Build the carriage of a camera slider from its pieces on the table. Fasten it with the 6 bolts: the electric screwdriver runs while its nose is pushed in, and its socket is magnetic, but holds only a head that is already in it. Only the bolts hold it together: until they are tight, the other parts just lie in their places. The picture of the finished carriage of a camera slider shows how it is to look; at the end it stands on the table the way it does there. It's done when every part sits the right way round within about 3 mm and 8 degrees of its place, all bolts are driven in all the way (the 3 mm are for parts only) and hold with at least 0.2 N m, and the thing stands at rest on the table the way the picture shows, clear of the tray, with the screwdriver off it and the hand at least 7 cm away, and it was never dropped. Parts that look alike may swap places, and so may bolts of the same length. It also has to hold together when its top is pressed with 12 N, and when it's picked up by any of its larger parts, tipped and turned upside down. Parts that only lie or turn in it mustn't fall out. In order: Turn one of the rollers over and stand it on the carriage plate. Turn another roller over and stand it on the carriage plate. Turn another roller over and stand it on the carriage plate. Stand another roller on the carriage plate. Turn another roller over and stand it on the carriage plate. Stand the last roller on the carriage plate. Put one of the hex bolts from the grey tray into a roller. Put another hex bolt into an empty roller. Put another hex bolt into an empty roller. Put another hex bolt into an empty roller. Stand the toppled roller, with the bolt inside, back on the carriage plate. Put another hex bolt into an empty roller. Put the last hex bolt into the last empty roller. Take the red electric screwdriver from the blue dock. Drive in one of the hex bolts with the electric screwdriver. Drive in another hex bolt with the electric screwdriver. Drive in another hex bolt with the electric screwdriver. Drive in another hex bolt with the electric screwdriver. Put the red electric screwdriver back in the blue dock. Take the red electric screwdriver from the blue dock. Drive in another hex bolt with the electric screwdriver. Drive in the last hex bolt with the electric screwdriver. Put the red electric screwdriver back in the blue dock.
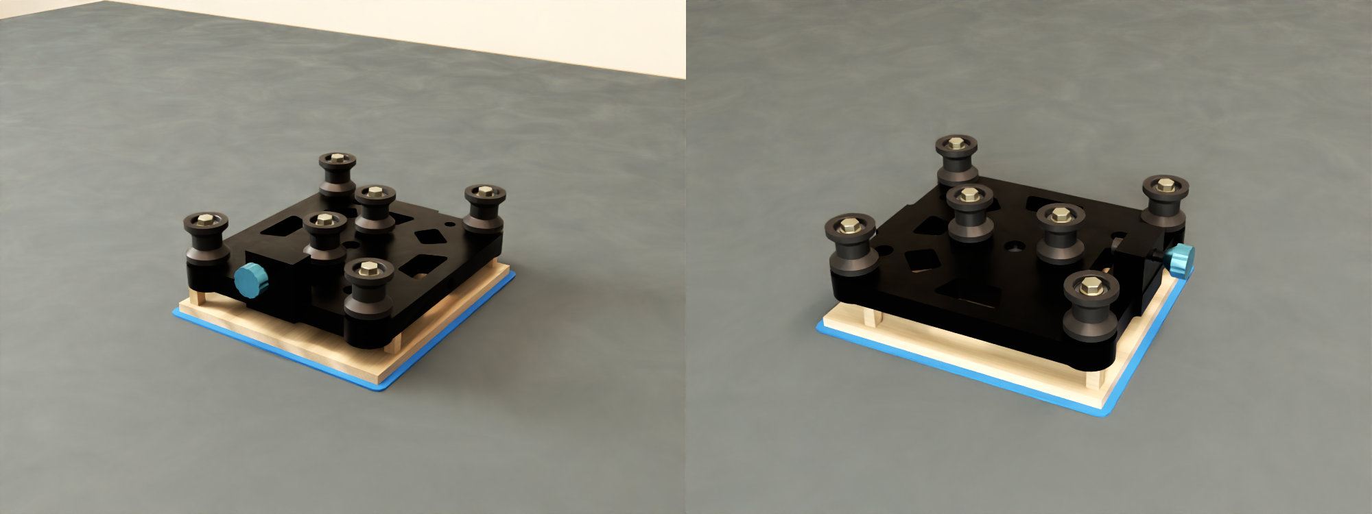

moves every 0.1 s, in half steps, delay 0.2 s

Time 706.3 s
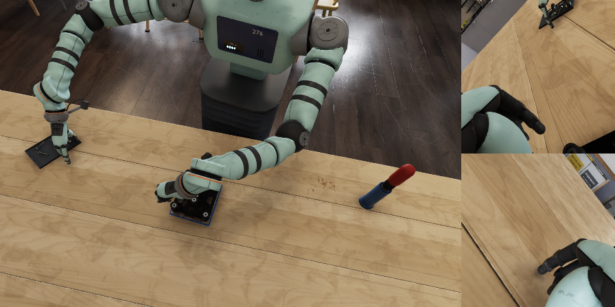C557 R383694373500600501500501400049t512497604i513581605m505536562e398628464 L474672322500600502600500501017t513481605i513440605m506463562e557644361

R522500499t502502501
R528500499
R536500498t507502502
R540500498t512502502
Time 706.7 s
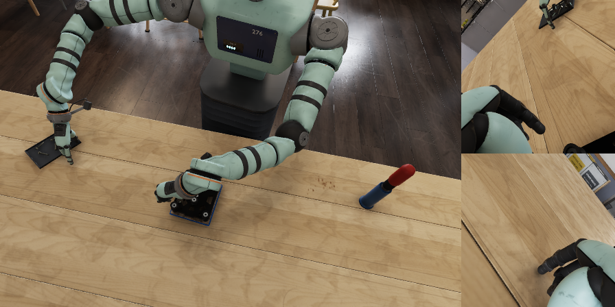C557 R386694372500600501500501400049t505497603i513581605m505536562e397628464 L474672322500600502600500501017t513481605i513440605m506463562e557644361

R543500499t516502503 L503496503
R545500498t520502503
R545500498t522502502
R547500497t525503502
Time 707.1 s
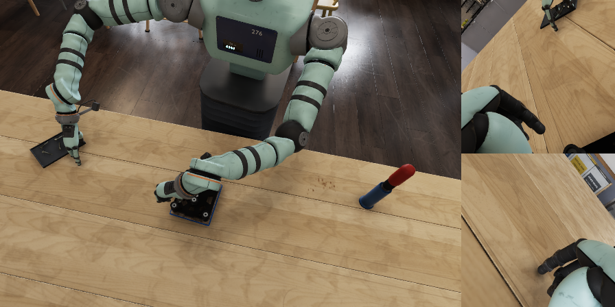C557 R391694372499600501501501400049t499497603i513581605m505536562e397627465 L474672322500600502600500501017t513481605i513440605m506463562e557644361

R548502499t528503502
R546502500t527502501
R548502499t527503501
R548502499t526503501
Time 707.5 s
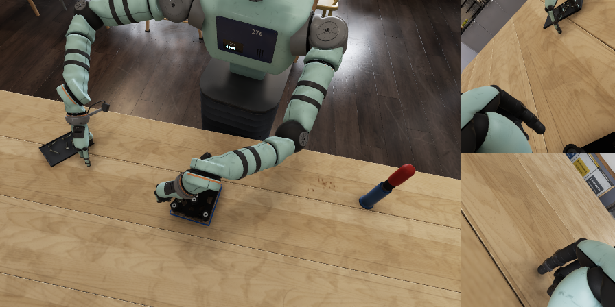C557 R400693371499600501502501400049t502497603i513581605m505536562e397628464 L474673322500600502600500501017t513481605i513440605m506463562e557644361

R549502497t526504501
R549502498t525504500
R548504499t524505500
R548504499t524505500
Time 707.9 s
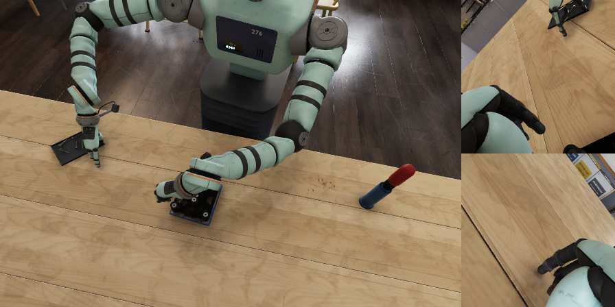C557 R408693370499600501502501400050t506496604i513581605m505536562e398629464 L474672322500600502600500501017t513481605i513440605m506463562e557644361

R548504499
R547504497t524506500
R549504497
R549504497
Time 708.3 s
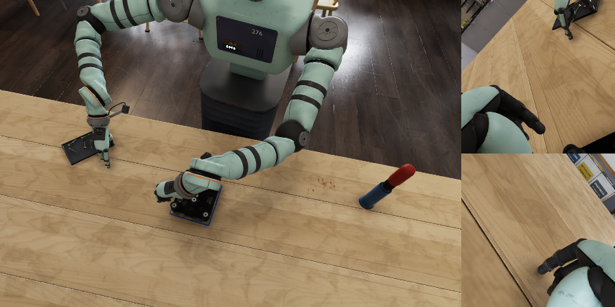C557 R416693370499600501502501400050t508496604i513581605m505536562e398632463 L474672322500600502600500501017t513481605i513440605m506463562e557644361

R547504497t522508501
R538498497t495500501 L503496501
R537496500t487496501
R539498499t491495500
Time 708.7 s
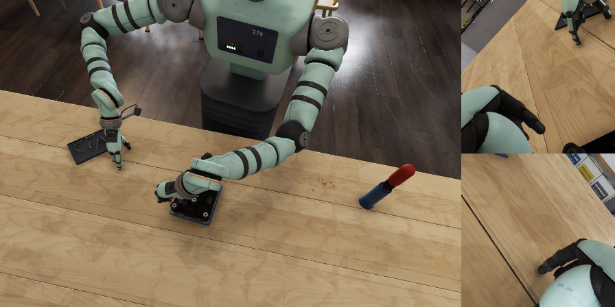C557 R425694369500600501501501400045t529501604i512582605m505536562e400636461 L474673322500600502600500501017t513481605i513440605m506463562e557644361

R539498499t490496499
R539498499t492498499
R537498500t492499499
R537498500t499500500
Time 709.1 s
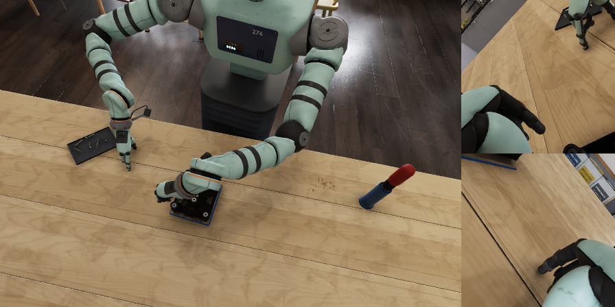C557 R433694368500600500500500400050t514497605i513582605m505536562e401640459 L474672322500600502600500501017t513481605i513440605m506463562e557644361

R534498498t502501500
R530498498
R526498500
R522498499
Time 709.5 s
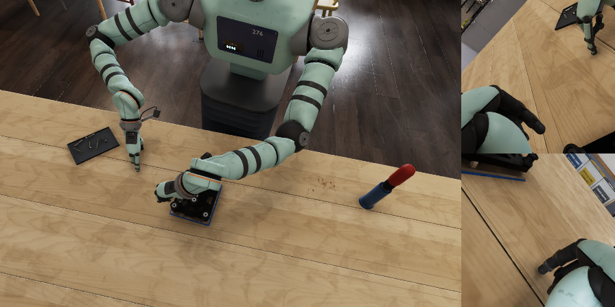C557 R441694368500600500500500400050t511497604i512582605m505536562e403644456 L474672322500600502600500501017t513481605i513440605m506463562e557644361

R515498500
R511498500i501499500
R507498501
hold
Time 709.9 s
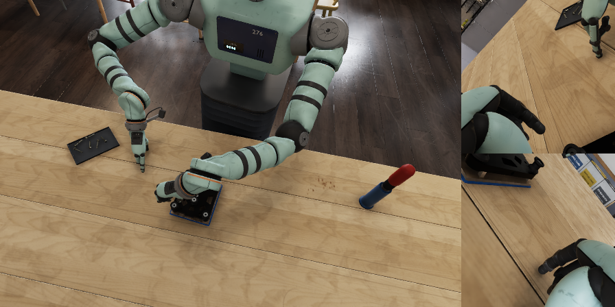C557 R444694367500600500500500400049t512497604i512582605m505536562e404646454 L474672322500600502600500501017t513481605i513440605m506463562e557644361

hold
hold
Rt501500501
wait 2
R503498501
hold
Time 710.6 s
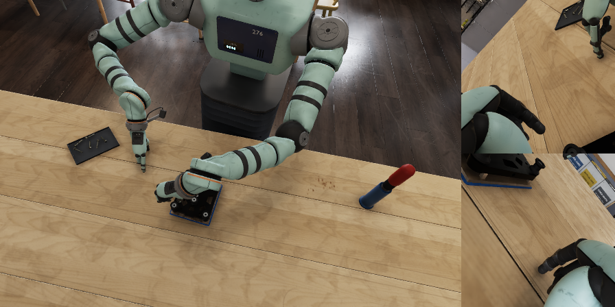C557 R445694367500600500500500400049t512497605i513582605m505536562e405646454 L474672322500600502600500501017t513481605i513440605m506463562e557644361

hold
hold
Rt501499499i500499501
Rt502499499
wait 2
Rt499500500
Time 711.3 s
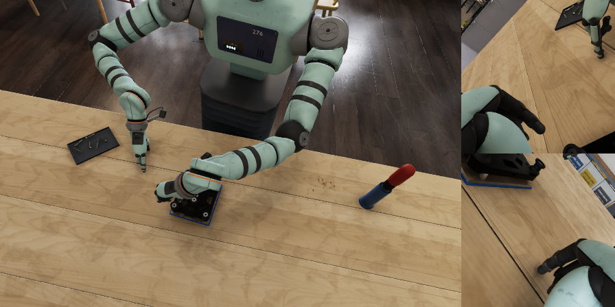C557 R445694367500600500500500400049t513497604i513581606m505536562e405646454 L474672322500600502600500501017t513481605i513440605m506463562e557644361

R498496501
R496494502
R496486502i500500499
R496476502
R494468507t500504498i500498496
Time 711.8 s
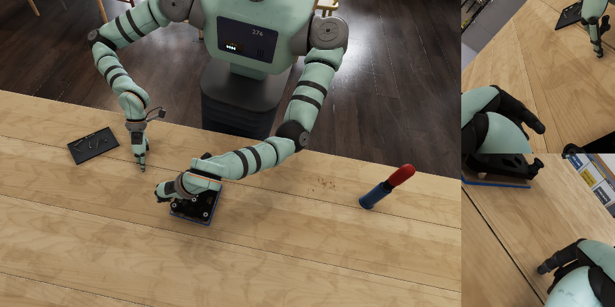C557 R444694368500600500500500400049t513497604i513581606m505536562e404646454 L474672322500600502600500501017t513481605i513440605m506463562e557644361

R488462514t500509492i500492489
R477460527501502497500t500512487i500489487
R461460545500504496500t500510489i500490490
R447460560500504496500t501509493i501490496
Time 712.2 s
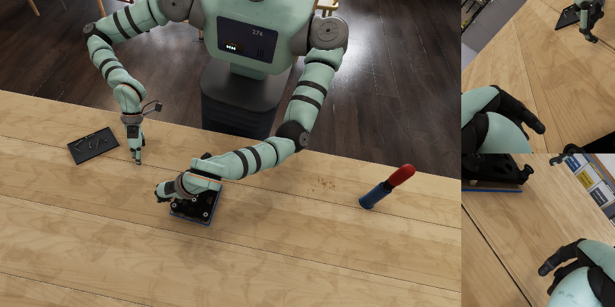C557 R441687369500600500500500400038t513504600i513573598m505536562e402641455 L474672322500600502600500501017t513481605i513440605m506463562e557644361

R441460565501504493500t501509497i501490499
R438460568501504493500t501511499i501488500
R438462568500504496500t501510500i501495500
R438460568499504494500i501495500
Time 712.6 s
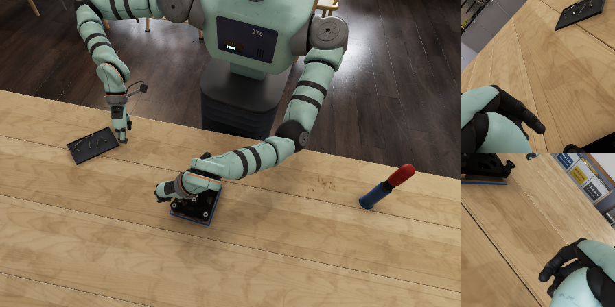C557 R431680380504600500497500400022t514514591i514562592m505536562e397624470 L474672322500600502600500501017t513481605i513440605m506463562e557644361

R438460568501504493500t500505500
R441462566502504495500t499496499i500495498e564310466
R445464560500506496500t500504497i502489495m500500498
R459470546498504496500t501513493i503483490m500500497
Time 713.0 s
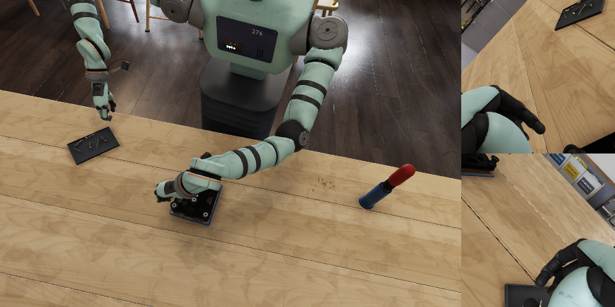C557 R415671397509600500494501400007t514525591i515554592m505536562e402587478 L474672322500600502600500501017t513481605i513440605m506463562e557644361

R481482528t503520490i504482488e543448447
R492490517501500497500t500497503i498509505m500500502
Rt500494504
hold
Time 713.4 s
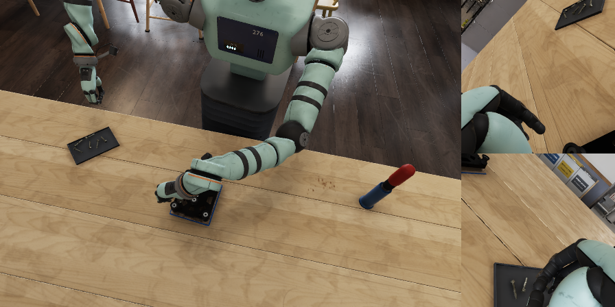C557 R408666404511599499492500400000t515532586i517541585m505537560e416561466 L474673322500600502600500501017t513481605i513440605m506463562e557644361

R503496503
hold
hold
hold
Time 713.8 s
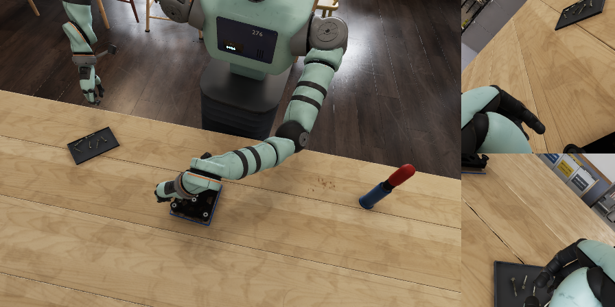C557 R407666405512599499492500400005t515526590i515552592m505536562e417560465 L474672322500600502600500501017t513481605i513440605m506463562e557645360

hold
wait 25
R496496502e495504498
R487496501
R466496502e493506490
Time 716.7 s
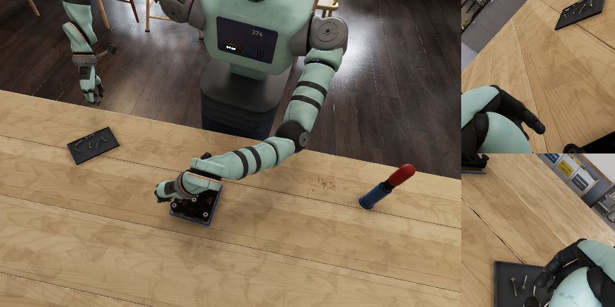C557 R407666405512599499492500400006t515526590i515552592m505536562e417560465 L474672322500600502600500501017t513481605i513440605m506463562e557645361

R444496502e491512489
R425496504e485520489
R415496504e479528492
R419496504
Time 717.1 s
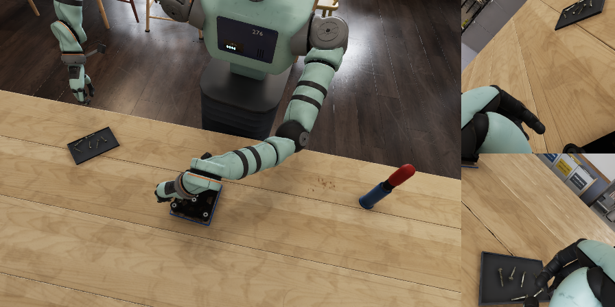C557 R397666405512599499492500400006t515526590i515552592m505536562e416562463 L474673322500600502600500501017t513481605i513440605m506463562e557644361

R434498504
R460496502
R481496502
R494496502
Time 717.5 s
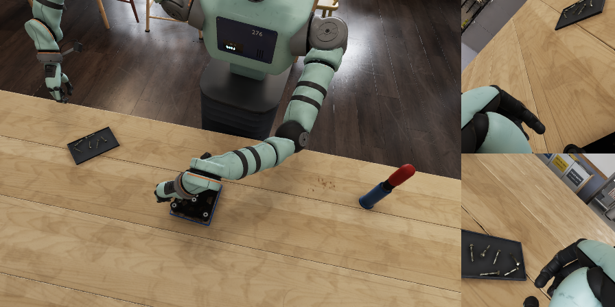C557 R381666406513599499492501400006t515526590i515552592m505536562e412567461 L474672322500600502600500501017t513481605i513440605m506463562e557645361

hold
hold
R503496501
hold
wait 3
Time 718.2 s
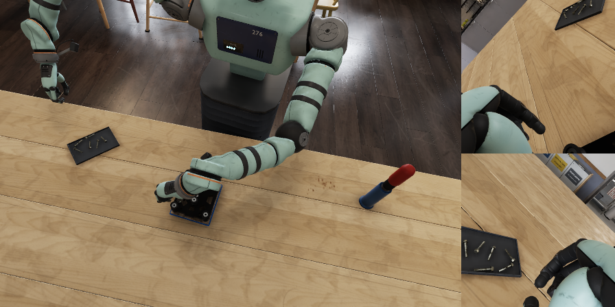C557 R379666406512599499492500400006t515526590i515552592m505536562e411568461 L474672322500600502600500501017t513481605i513440605m506463562e557644361

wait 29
R504496500501502502500
R506496499500504504500t500503500i500498500
R512498497498508510500t500505498i500496498m500500499
R517502493498514516500t501512494i502489494m500500498
R520504491499520522500t502518490i503484490m500500497
R525504492500524526500i503487492m500500497
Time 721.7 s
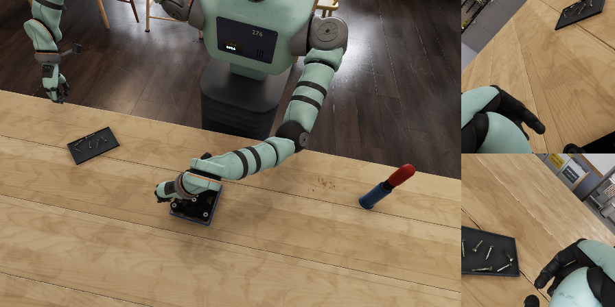C557 R379666405510600499489500401004t515527590i515552592m505536562e411567462 L474673322500600502600500501017t513481605i513440605m506463562e557645361

R531508491503524527500t499494503i498506504m500500502e467562581
R534512488503524527500t499494503
R531510480504524529500m500500502
R530508478504526529500m500500501
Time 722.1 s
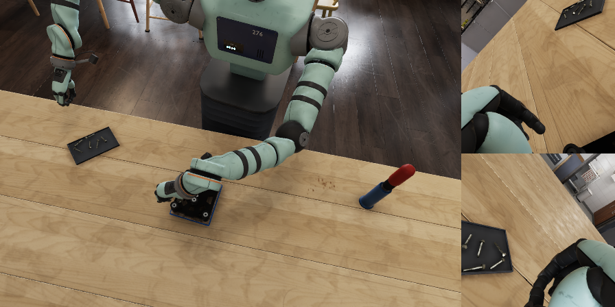C557 R384668403491600500472497404000t515535588i516544588m506536560e407574477 L474672322500600502600500501017t513481605i513440605m506463562e557644361

R530510479505526528500
R528510479507526527500
R528514479509526527500
R528516473509524522500
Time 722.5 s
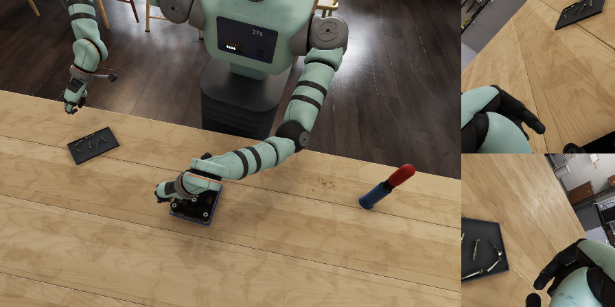C557 R390671398471596506455492411001t514530590i515550591m506536562e400590479 L474673322500600502600500501017t513481605i513440605m506463562e557644361

R525516467506518515500
R521516463504510505500
R512512467499498494500
R502508473495488483500
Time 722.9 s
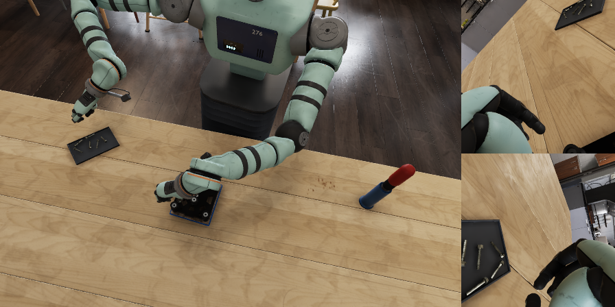C557 R395675393460590517442490419001t514529590i515550591m506536562e396616470 L474672322500600502600500501017t513481605i513440605m506463562e557644361

R492504482492480475500
R486500487490478472500
R482498488492476471500
R480498489492476471500
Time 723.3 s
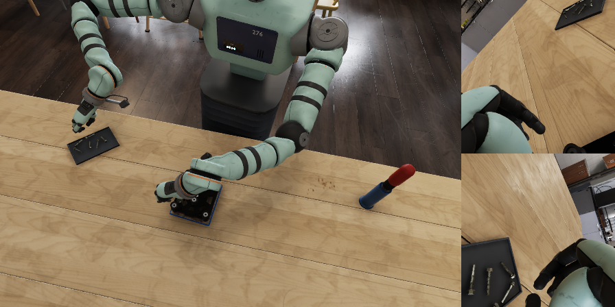C557 R396678386469594513447494415001t514529590i515550591m506536562e396619469 L474672322500600502600500501017t513481605i513440605m506463562e557644361

R479498492492478471500
R477498492494478470500
R473500488494478470500
R470500485493482473500
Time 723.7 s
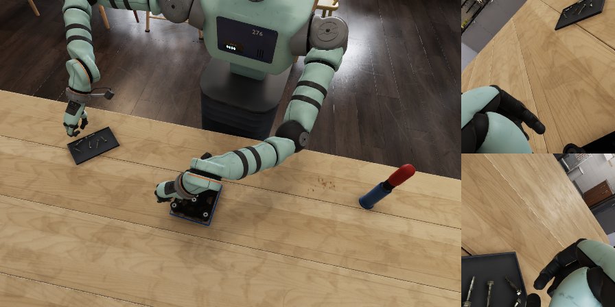C557 R392679383489599504462500408001t514529590i515550591m506536562e396611473 L474672322500600502600500501017t513481605i513440605m506463562e557644361

R469502483493486479500
R471502482495492487500
R479502487495496493500
R489500494
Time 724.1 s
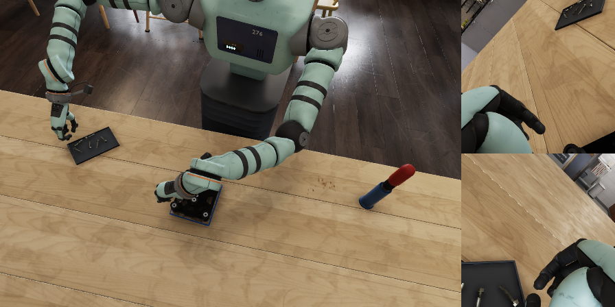C557 R386680379509600500475502403001t514529590i515550591m506536562e396612472 L474672322500600502600500501017t513481605i513440605m506463562e557644361

hold
hold
hold
hold
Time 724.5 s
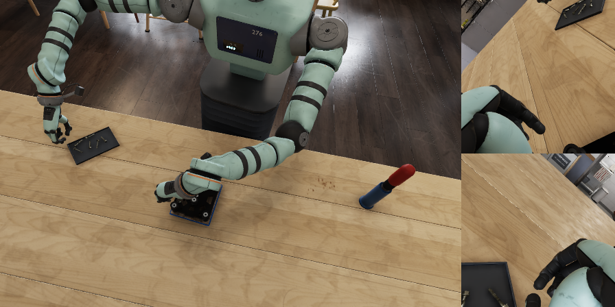C557 R383681377512599498477501403001t514529590i515550591m506536562e396615470 L474672322500600502600500501017t513481605i513440605m506463562e557644361

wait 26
R503498501
R504504498
R507516497
R510530493
R510540493
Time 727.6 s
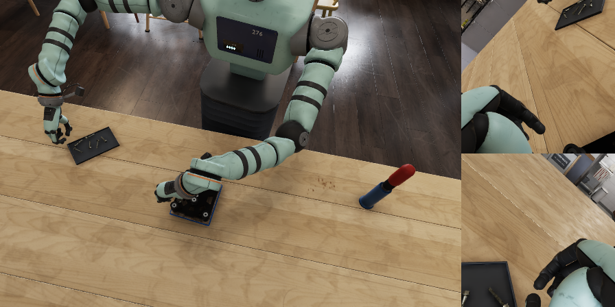C557 R383682377512599498477501403001t514529590i515550591m506536562e396616470 L474672322500600502600500501017t513481605i513440605m506463562e557644361

R511542495
R508538499
R504530500
R503520501
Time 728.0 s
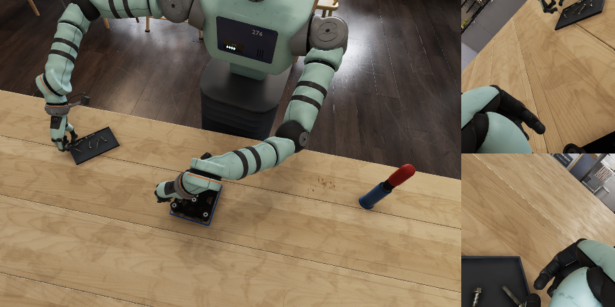C557 R385690375512599498477501403001t514529590i515550591m506536562e396622468 L474672322500600502600500501017t513481605i513440605m506463562e557644361

R503514503
R503508503
R503502501
hold
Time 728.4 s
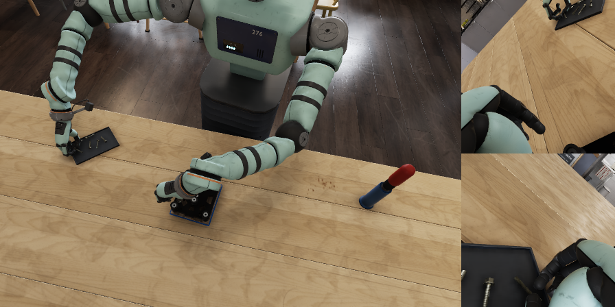C557 R385696375512599498477501403001t514529590i515550591m506536562e397626467 L474672322500600502600500501017t513481605i513440605m506463562e557644361

Ri500500501
hold
hold
hold
Ri500500501
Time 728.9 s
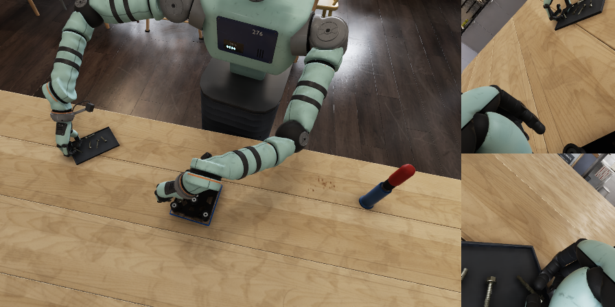C557 R385697375512599498477500403001t514529590i515550592m506536562e397626467 L474672322500600502600500501017t513481605i513440605m506463562e557644361

Rt500501500i500499500
Rt501504499i501496498m500500498
Rt501505498i501495497m500500497
hold
Rt500503499i500497499m500500497
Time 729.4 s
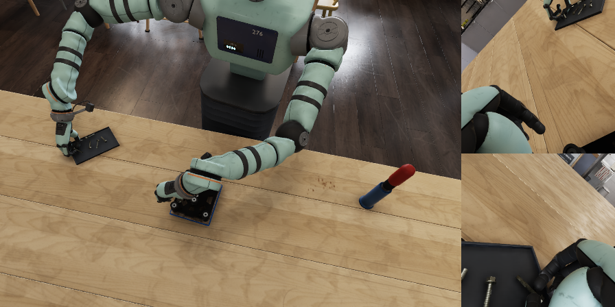C557 R385697375512599498477500403000t515530590i515549591m506536562e397626467 L474672322500600502600500501017t513481605i513440605m506463562e557644361

hold
Rt500503499i500497499m500500497
hold
Rm500500497
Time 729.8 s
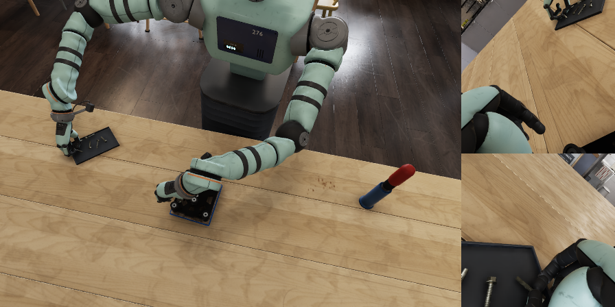C557 R385697375512599498477500403000t515533589i516546590m506536558e397627467 L474672322500600502600500501017t513481605i513440605m506463562e557644361

hold
Rm500500498
Rt500503499m500501498
hold
R501500502
Ri500497499
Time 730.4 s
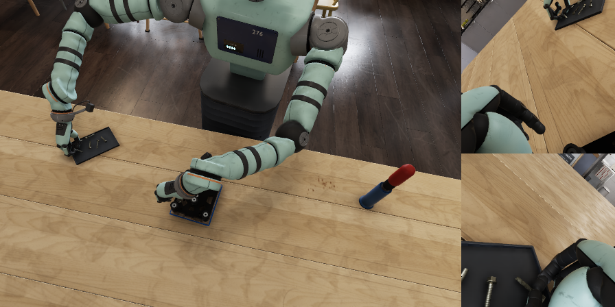C557 R385697375512599498477501403000t515533589i516546590m506537554e397627467 L474672322500600502600500501017t513481605i513440605m506463562e557644361

Rt500502499
R501498502
R503494501i500498499
R503488501m500500501
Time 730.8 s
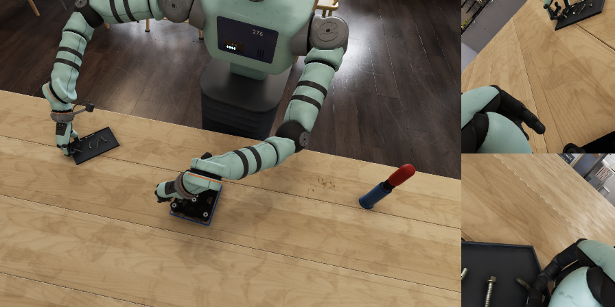C557 R385697375512599498477500403000t515533589i516546590m506537553e397627467 L474672322500600502600500501017t513481605i513440605m506463562e557644361

R503478501
R503474503
R503474503m500500501
R503478501t500502500
